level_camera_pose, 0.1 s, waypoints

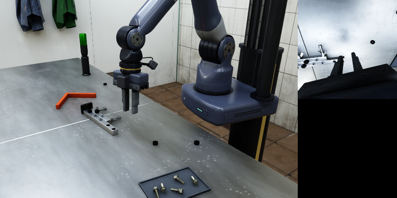R -60 372 799, -3 99 -10, 78 -4 -62, 27. Base. Camera 1218, 0 39 92, 100 0 0
R485593450497599490578496438027 B500500500

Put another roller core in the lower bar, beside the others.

R500598437498599485596498473027
